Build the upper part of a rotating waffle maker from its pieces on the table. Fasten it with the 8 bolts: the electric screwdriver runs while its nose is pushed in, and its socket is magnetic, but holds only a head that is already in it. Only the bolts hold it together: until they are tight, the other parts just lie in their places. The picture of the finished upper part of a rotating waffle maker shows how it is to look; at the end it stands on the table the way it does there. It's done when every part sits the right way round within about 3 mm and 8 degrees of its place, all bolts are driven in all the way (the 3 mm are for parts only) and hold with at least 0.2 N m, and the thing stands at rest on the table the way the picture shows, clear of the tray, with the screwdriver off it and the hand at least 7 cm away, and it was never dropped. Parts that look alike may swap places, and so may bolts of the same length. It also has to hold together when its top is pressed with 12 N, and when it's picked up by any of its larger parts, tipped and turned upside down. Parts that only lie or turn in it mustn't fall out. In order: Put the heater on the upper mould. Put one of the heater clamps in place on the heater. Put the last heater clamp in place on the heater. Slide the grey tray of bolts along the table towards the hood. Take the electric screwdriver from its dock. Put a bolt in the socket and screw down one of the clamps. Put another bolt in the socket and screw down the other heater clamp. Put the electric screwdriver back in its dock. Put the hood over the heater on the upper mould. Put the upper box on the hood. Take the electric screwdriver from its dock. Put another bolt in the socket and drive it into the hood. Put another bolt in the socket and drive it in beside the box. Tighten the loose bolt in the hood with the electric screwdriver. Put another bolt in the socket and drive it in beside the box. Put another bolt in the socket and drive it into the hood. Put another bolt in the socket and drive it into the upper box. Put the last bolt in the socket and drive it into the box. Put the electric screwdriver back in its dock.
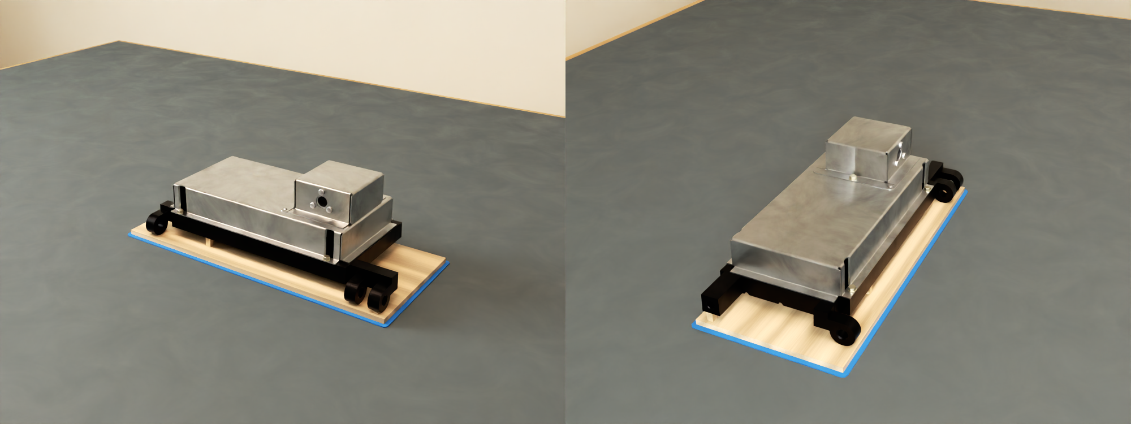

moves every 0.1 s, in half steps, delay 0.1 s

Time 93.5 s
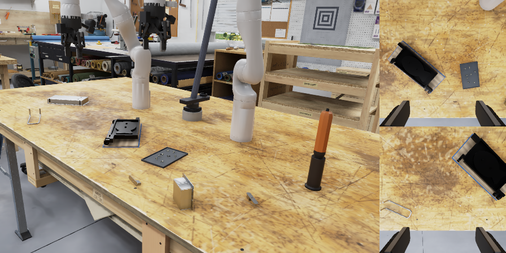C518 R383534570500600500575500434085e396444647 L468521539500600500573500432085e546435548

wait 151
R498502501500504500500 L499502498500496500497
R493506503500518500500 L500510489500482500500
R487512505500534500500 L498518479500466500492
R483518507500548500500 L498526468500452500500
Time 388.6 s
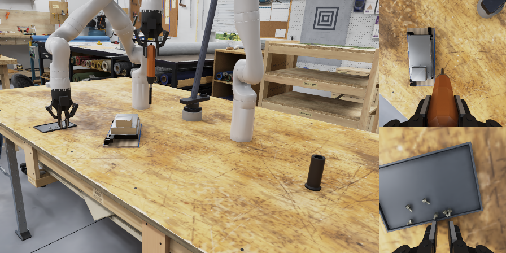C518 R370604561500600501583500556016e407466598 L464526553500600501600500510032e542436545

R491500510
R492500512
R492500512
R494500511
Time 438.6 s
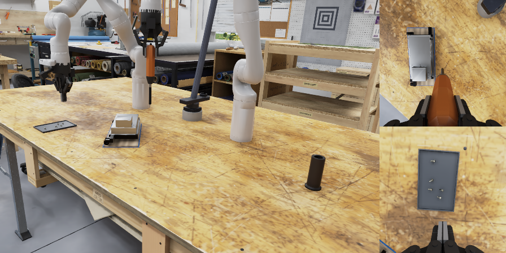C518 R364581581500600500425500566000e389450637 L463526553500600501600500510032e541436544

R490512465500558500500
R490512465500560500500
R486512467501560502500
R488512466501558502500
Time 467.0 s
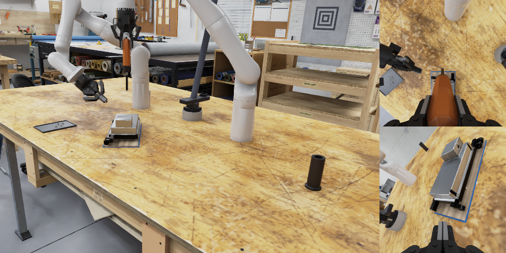C518 R405584597578548460438569463000e349479671 L430524605500600501600500510032e495455563

R476502478546528501500
R476504478544530501500
R474504480542530502500
R474502480540530503500
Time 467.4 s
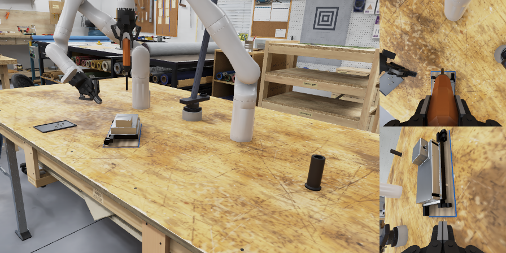C518 R399585592569563464434575506000e361466656 L430524605500600501600500510032e495455563

R477502481540530503500
R477502481538532502500
R476502479534532503500
R476502479535532505500
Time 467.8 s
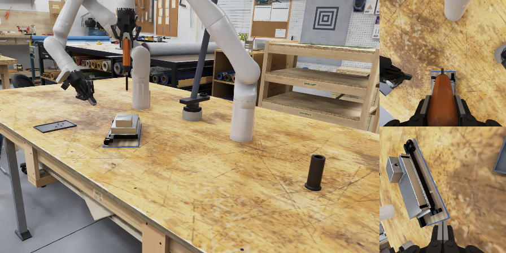C518 R393585588560574469439567542000e370460646 L430524605500600501600500510032e495455563

R479502481533532506500
R476502484531534507500
R478504483530534505500
R480504482528534506500
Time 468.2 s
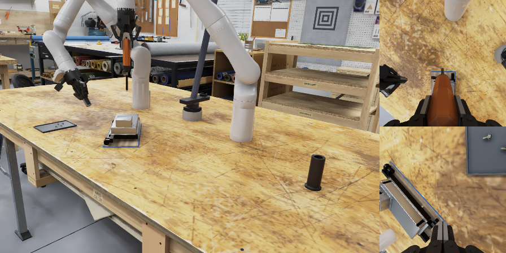C518 R389586584551582473449554567000e377456640 L430524605500600501600500510032e495455563

R480502482526536506500 L504498488
R478500483527536508500 L517500452
R480502482526536506500 L528504415
R482504482523536508500 L534506399
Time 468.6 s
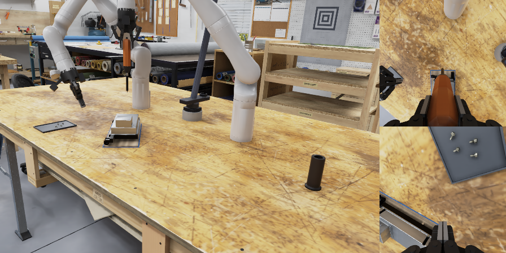C518 R384586580541588478468536587000e385454632 L431524602500600500600500509032e498453560

R478504483522536510500 L537508400
R480502484522536510500 L536506403
R479502485521536509500 L535508401
R479504485519538509500 L533508402
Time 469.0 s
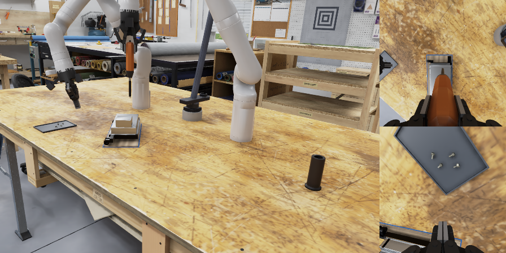C518 R379587576529594484495518598000e395453624 L440527578499600501600501510032e514444545

R478506483519538509500 L533508402
R480506484518538512500 L534510404
R479508485516538513500 L534514404
R480508482514540514500 L534520406
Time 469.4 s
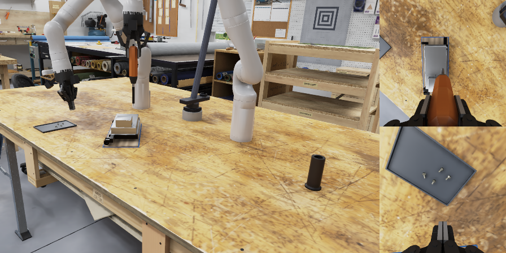C518 R375588573520597490519506598000e400453618 L446529560499600501600501510032e522442540

R478512483514542514514 L530530412500500500500
R479516481514542514508 L524542432
R478524483512540514500 L515548457
R482532484510536513500 L507542480
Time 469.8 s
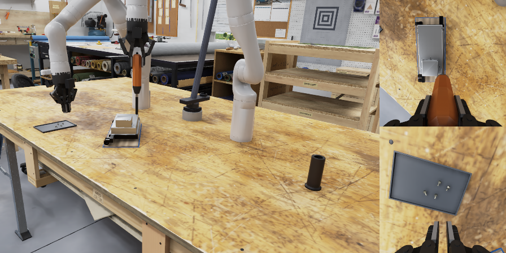C518 R370590570508600496548500588014e408456609 L452536542499600501600501510032e530440536

R484536487507530512500 L503532492
R491534493505518507500 L501526497
R495532498502508504500 L502526499
R496530500 L500522500
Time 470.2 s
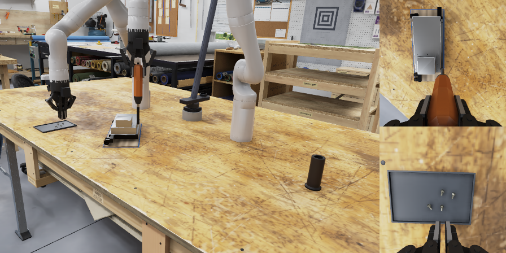C518 R367597567501600500565499576006e412462600 L454544539499600501600500510032e529441534

R501524502 L501518502
R501512502
hold
R501498497500500500500
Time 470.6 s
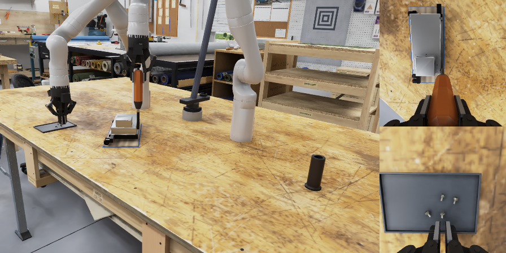C518 R367602567500600500566500575006e411465598 L454548539499600501600500510032e528441533

R500500500 L500498500
L500498500
hold
hold
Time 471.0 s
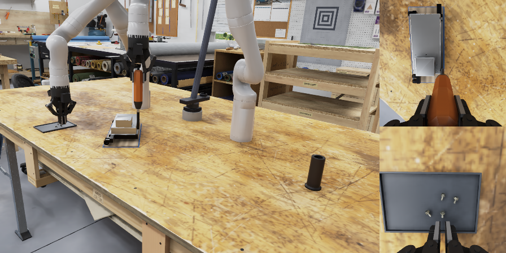C518 R367602567500600501566500575006e411465598 L454548539499600501600501510032e528441533

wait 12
L497500499
L497502499
L497504497
L497504497
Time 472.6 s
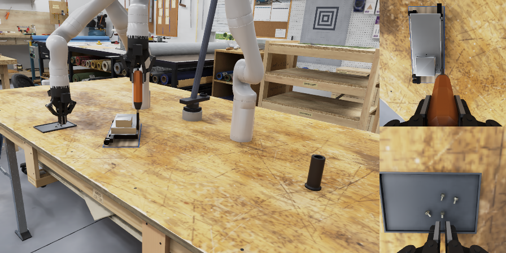C518 R367602567500600500566500575006e411465598 L453549539499600501600500510032e527441533

hold
L500502500
L500504500
L500504500
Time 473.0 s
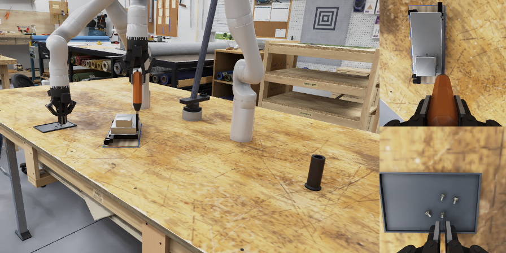C518 R367602567500600501566500575006e411465598 L453550538499600501600501510032e526442533

L500504500
L500504500
L500506500
L500504500
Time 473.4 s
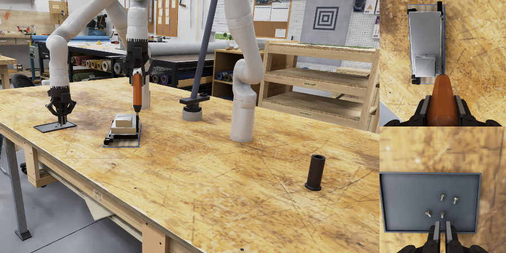C518 R367602567500600500566500575006e411465598 L453551538499600501600500510032e526442532

L500498500
hold
hold
hold
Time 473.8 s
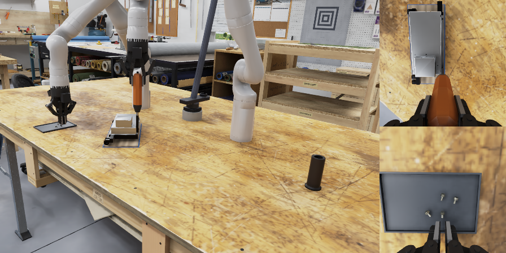C518 R367602567500600501566500575006e411465598 L453551538499600501600501510032e526442532

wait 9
L499500498
L500502496
hold
hold
